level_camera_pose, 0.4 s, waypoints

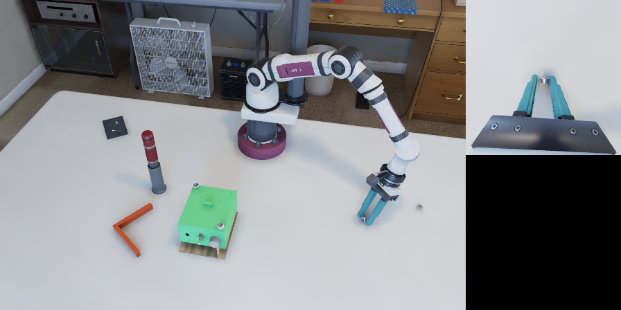R 352 1008 810, -33 93 -16, -43 0 90, 25. Camera 1787, -2 68 73, 100 3 0
R588752453467593484457500590025

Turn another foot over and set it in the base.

R587752452506600503457500590025
